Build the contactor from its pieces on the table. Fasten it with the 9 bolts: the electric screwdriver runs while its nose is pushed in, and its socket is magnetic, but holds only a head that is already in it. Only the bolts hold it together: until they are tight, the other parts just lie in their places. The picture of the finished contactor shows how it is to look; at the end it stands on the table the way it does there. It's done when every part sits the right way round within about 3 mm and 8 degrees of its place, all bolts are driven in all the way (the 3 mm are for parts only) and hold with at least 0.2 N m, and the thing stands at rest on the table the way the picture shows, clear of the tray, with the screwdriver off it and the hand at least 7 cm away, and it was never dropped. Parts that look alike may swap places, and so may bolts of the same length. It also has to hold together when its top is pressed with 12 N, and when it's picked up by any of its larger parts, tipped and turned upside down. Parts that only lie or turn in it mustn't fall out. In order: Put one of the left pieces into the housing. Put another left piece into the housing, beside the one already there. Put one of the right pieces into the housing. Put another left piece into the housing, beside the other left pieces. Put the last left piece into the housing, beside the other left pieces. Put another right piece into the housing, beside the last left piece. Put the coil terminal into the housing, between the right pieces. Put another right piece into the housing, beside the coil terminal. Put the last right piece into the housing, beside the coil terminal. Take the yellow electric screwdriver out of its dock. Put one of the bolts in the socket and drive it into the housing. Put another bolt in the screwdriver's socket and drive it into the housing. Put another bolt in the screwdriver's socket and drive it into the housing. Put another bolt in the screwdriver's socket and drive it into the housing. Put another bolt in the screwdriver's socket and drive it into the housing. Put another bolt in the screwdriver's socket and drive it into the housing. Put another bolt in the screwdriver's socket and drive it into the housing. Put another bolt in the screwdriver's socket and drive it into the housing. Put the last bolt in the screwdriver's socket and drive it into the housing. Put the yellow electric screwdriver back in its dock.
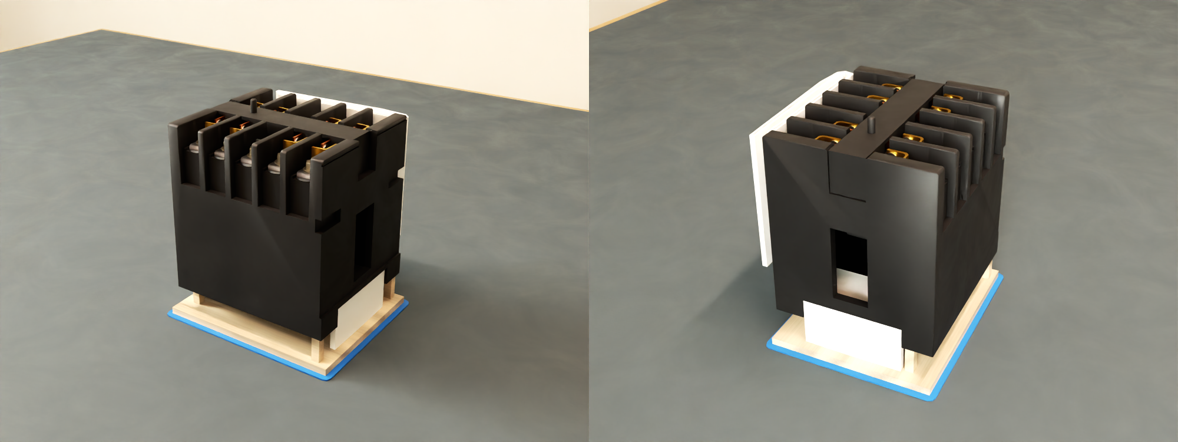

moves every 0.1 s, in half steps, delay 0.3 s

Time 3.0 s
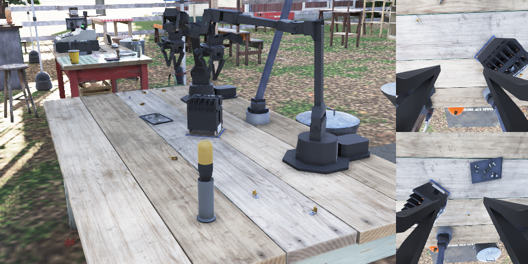C518 R474568668500600502457498590066 L512567609502600499458502591066

R501480502494500502500 L500486500501500504500
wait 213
R497478505 L497490499
R487474513492498501500 L487500494501502504500
R470470523490496501500 L472514486501506502493
R444470542488492502500 L451536474501512502500
R421470560488490502500 L432556462501514504488
R406478578489488504500 L420570449500518506500
R402488590489488504500 L414582440499518504495
R407492599489488504500 L416586433499520504500
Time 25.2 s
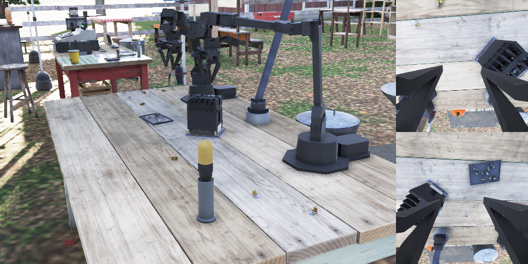C518 R468568672500600501453500588066 L506572607502600499464502593054

R412496603489486506500 L419588430499520504495
R419500610489486506500 L426588426499522504500
R424506614489486506500 L431590422497522505500
R432510618490486508500 L436590418497522505500
R441514619492486507500 L440590417497520505500
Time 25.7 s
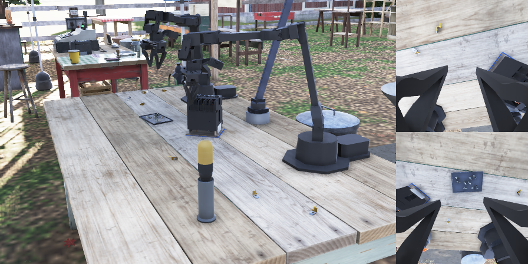C518 R449571690500600498444502583066 L491590595500600499478501598044

R455518617492486509500 L447586417499520504500
R467518608492488509500 L455580422499518504503
R478512590492492507500 L466562436499514504500
R486506566494494506500 L476544453499510503496
R494498538 L487522473
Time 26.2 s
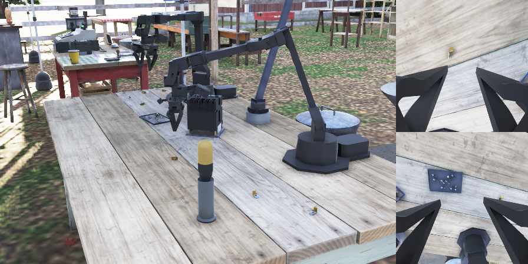C518 R438577712497600495435502576066 L480608579498600498493502600046

hold
hold
hold
hold
hold
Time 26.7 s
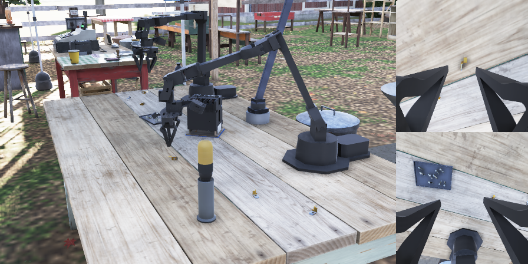C518 R436580720497600494433502574066 L477615574498600497497503600042

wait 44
L495490497499506504500
L496490501497518503500
L497492505492538501500
L501494508487566498500
L500496513484592497500
L500498513481608494500
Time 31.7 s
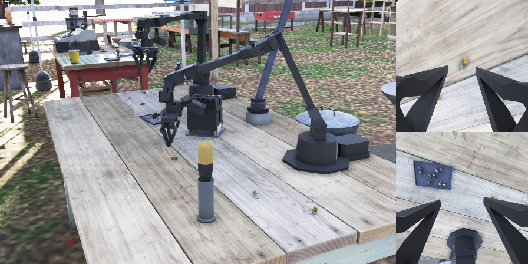C518 R436580720497600494433502574066 L477616573498600497502503600042

L499500509480616490500
L500504506478618486500
L500508506478616484500
L502516506478612480500
L503520508480600479500
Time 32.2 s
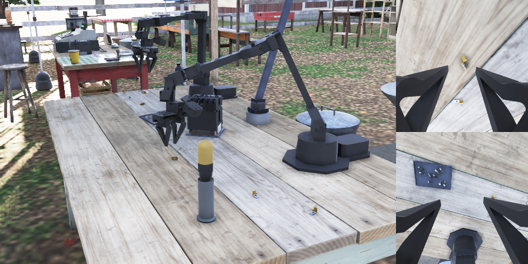C518 R436580720497600494433502574066 L478616575498599487563512576042

L502520506483580482500
L502514506489556487500
L499504504494532494500
hold
hold
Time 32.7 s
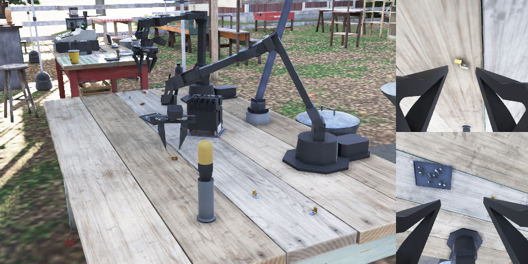C518 R436580720497600494433502574066 L479621576499597475599505516042

hold
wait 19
L496492501
L497494499
L496498495
L497504492
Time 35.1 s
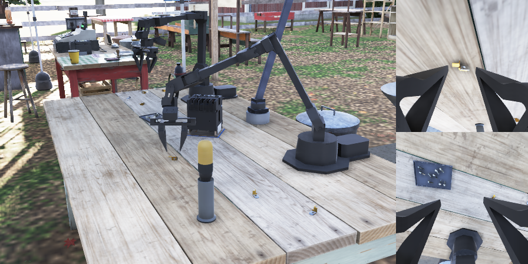C518 R436580720497600494433502574066 L479622576499596474600503507042

L496510489500500500500
L496514487
L495516485
L494512489
L495506491
hold
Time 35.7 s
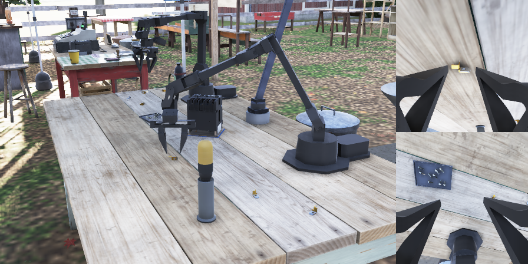C518 R436580720497600494433502574066 L479625575500596474600502507042

L498496494
hold
hold
L496492495
hold
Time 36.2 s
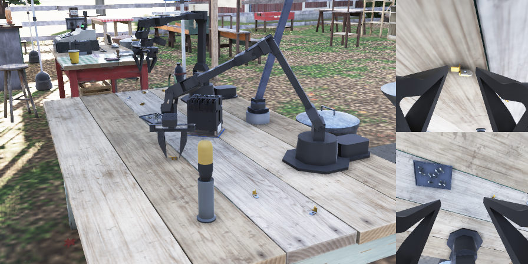C518 R436580720497600494433502574066 L479627574500597474600502507042

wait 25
L494490496499500504486
hold
L496490495499500503500
L496488495501500502492
hold
